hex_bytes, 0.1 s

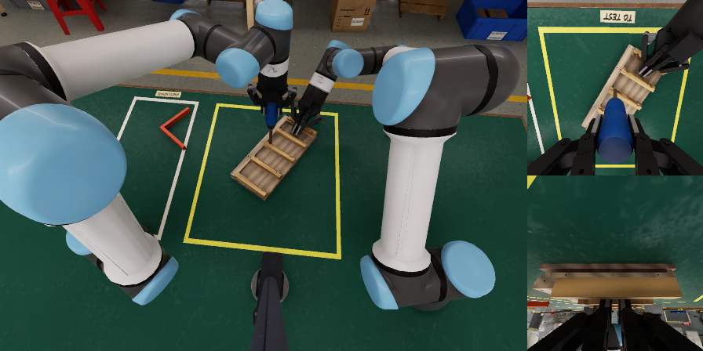R 122 805 618, -43 70 -58, 80 0 -60, 8. L 23 636 560, 0 100 0, 99 0 -10, 35. Camera 845, 0 88 47, 100 0 0

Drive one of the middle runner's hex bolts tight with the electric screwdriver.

800800800800800800E4F800800800800800800C44
